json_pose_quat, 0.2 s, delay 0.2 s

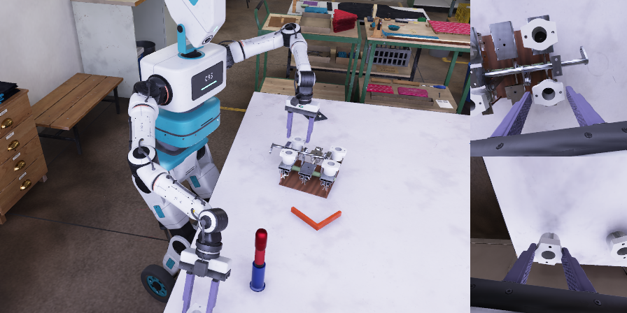R 567 -659 72, 11 -47 -88, 98 22 1, 52. L 442 224 143, -1 0 -100, -99 -12 1, 72. Base. Camera 1007 -1217 1041, -43 72 -55, 85 53 2
{"right": {"position": [0.567, -0.659, 0.072], "rotation": [0.196, 0.606, 0.756, -0.152], "gripper": 0.052}, "left": {"position": [0.442, 0.224, 0.143], "rotation": [0.003, 0.750, -0.662, -0.001], "gripper": 0.072}, "base": [0.000, 0.000, 0.000]}

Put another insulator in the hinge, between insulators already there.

{"right": {"position": [0.555, -0.611, 0.137], "rotation": [0.148, 0.699, 0.699, -0.039], "gripper": 0.042}, "left": {"position": [0.443, 0.224, 0.192]}}
